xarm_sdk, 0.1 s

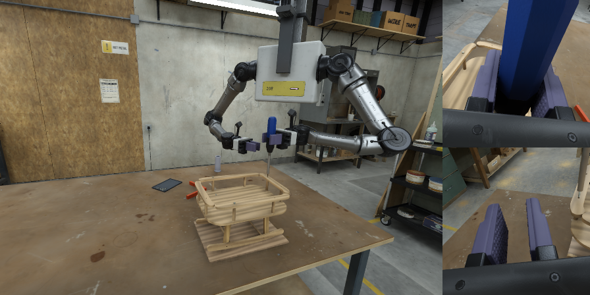R 251 -53 275, 18 98 -1, 98 -18 0, 22. L 388 55 354, 88 -47 -1, -47 -88 0, 32. Base. Camera 1154 319 519, -82 -51 -25, -54 84 3
right.set_servo_cartesian([251.3, -53.0, 275.3, 178.5, -89.7, 81.3])
right.set_gripper_position(200)
left.set_servo_cartesian([388.0, 54.9, 353.7, -144.0, -89.6, -64.0])
left.set_gripper_position(287)
base.move(0.0, 0.0, 0.0)

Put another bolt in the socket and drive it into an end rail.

right.set_servo_cartesian([251.5, -52.9, 275.4, 175.9, -89.7, 83.8])
left.set_servo_cartesian([388.1, 54.9, 353.1, -137.1, -89.5, -71.0])
left.set_gripper_position(185)
base.move(0.0, -0.1, 0.0)
